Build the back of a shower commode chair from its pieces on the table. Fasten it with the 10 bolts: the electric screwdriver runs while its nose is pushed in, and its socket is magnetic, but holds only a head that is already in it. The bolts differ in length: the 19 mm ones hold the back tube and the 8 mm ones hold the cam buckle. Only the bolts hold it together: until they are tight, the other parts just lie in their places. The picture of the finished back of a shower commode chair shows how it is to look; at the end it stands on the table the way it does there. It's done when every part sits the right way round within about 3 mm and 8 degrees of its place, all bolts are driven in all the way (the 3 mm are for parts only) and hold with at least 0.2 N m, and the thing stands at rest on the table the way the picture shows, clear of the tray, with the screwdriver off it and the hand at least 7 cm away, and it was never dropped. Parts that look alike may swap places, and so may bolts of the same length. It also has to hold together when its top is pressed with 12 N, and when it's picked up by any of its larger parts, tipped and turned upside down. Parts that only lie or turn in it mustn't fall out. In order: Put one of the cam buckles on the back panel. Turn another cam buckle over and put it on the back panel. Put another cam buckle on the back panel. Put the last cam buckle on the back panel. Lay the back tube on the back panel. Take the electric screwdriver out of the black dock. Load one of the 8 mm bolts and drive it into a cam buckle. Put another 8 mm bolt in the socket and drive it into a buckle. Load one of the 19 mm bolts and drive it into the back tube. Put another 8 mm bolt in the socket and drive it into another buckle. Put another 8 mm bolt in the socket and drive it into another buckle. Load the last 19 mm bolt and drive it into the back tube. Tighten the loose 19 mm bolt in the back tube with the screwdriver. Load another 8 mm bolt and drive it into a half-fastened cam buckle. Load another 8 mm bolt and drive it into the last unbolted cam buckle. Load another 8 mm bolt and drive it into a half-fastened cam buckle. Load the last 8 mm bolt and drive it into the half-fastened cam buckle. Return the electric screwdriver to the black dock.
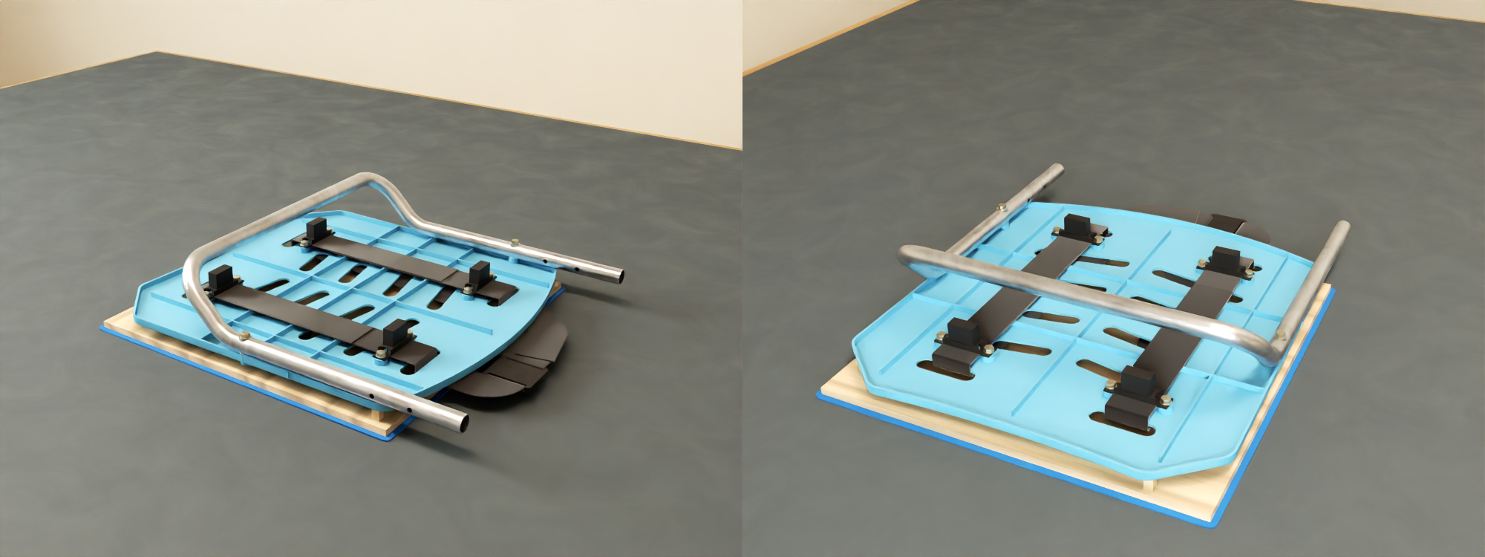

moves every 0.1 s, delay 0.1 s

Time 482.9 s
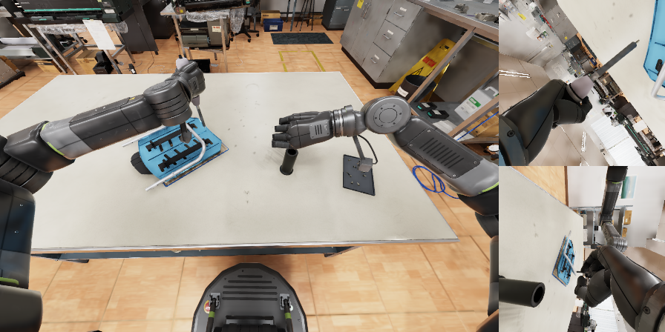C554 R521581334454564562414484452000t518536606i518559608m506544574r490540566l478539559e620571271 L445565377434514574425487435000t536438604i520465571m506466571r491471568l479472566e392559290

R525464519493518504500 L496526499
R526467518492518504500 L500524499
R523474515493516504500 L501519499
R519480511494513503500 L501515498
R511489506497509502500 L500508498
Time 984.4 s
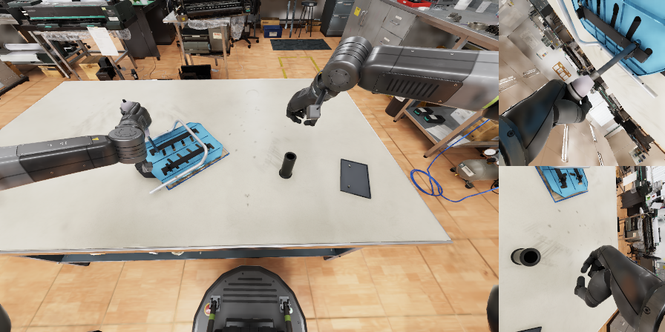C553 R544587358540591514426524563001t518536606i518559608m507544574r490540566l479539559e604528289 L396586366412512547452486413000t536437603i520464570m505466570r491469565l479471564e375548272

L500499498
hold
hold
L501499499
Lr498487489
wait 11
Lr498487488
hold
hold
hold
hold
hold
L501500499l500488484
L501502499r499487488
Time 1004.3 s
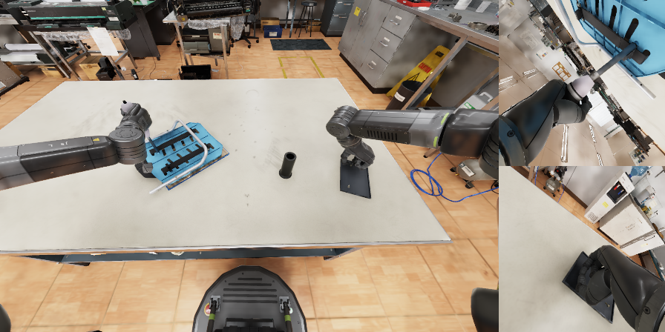C553 R594627346499600493599499484000t518540606i519553608m506545565r490542558l478541552e604544292 L396587366413512547452486413000t536437603i520464570m506466570r491469565l478471564e375548272

hold
hold
R500497499 L500497499r498487489
R500494499500498500500 L500492499500501500500
R498487500498493500500 L501485498500502499500
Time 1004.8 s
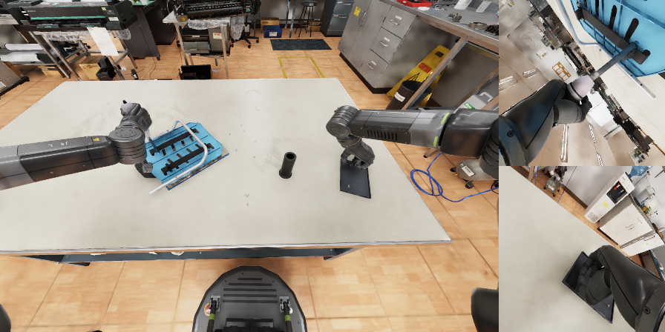C553 R594626346499600493599499484000t518540606i519553608m506545565r490542558l478541552e604543292 L396587366413512547452486414000t536437603i520464570m506466570r491469565l478471564e375548272

R492477501494484501500 L501475498501503499500
R484468502491477503500 L505468499500504498500
R479462503488472504500 L513467505499507496500l500488483
R476461504486469504500e492477501 L522469511499509495500
R476461505485469503500 L526477513499509495500
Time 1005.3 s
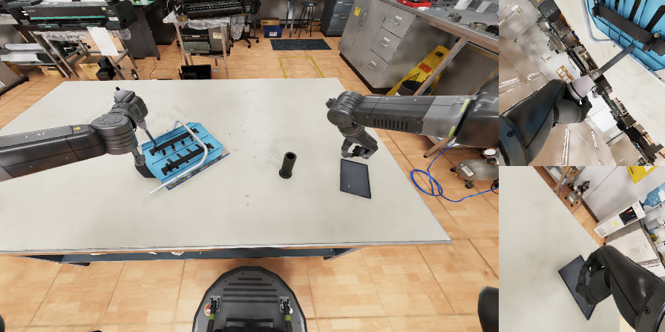C553 R588614346500598481599503515000t518540606i519553608m506545565r490542558l478541552e605538290 L399576367417515553445488417000t536437603i520464570m506466570r491469565l479471564e373545269

R475461505485468503500 L527483513499509495500
R474461504486468504500 L527486512499509495500
R474463504487468504500 L527486510499509495500r499487488
R474467505488468503500 L529487507499510495500
R475474505489468503500e488487503 L529489505499510495500e506492507
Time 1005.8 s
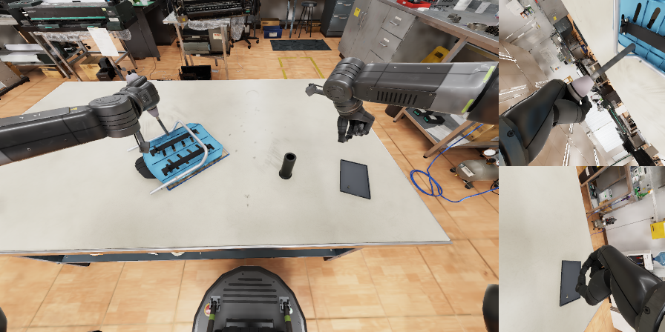C553 R575595348512591460575518564000t518540606i519553608m506545565r490542558l478541552e600527291 L413570374428522565432491427000t536437603i520464570m506466570r491469565l479471564e376542273

R475480506491467503500 L530490505499510495500
R476485507492466503500 L531492504498510495500
R477489507494465503500 L531492501498510494500
R478493507496465503500 L531493499499511494500
R478497507497465503500e500500500 L531495497499511494500
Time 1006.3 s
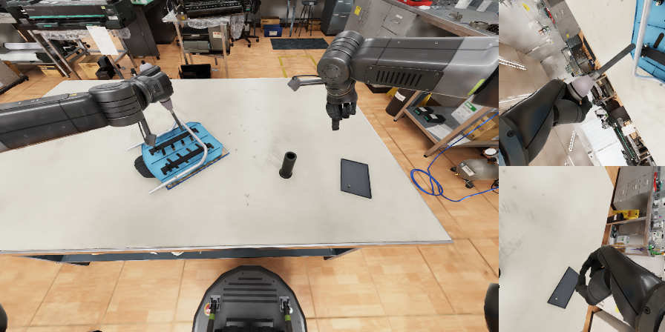C553 R565587350529587460535530589000t518540606i519553608m506545565r490542558l478541552e597523291 L426566376440528575421495438000t536437603i520464570m506466570r491469565l479471564e378539275

R478498507497465503500 L532496496499511495500
R478499507498465503500 L532497495498510495500l499489484
R478499506499465504500 L532498494498510495500
R480499504501466504500 L531498493499510494500e504497505
R479498503502466504500e508505496 L531499492499510494500
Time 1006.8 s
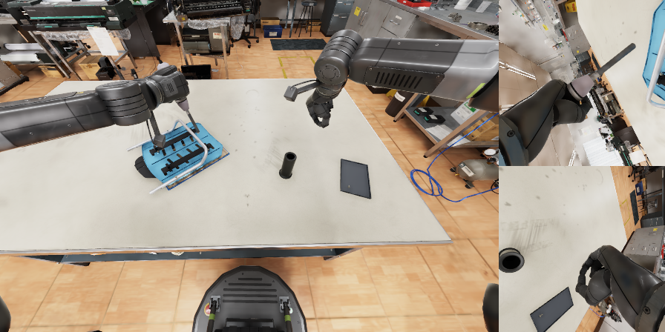C553 R555587355544587478480534592000t518540606i519553608m506545565r490542558l478541552e598525291 L441566375455534583412501452000t536437603i520464570m506466570r491469565l478471564e380539277

R479499501503465504500 L531500491499510495500
R479497500504465505500t500503498 L531499490498510495500
R480499499505466505500 L529501488498509495500
R480500498506466505500e512511495 L529502487499509495500
R480500498507466506500 L529504486499509496500
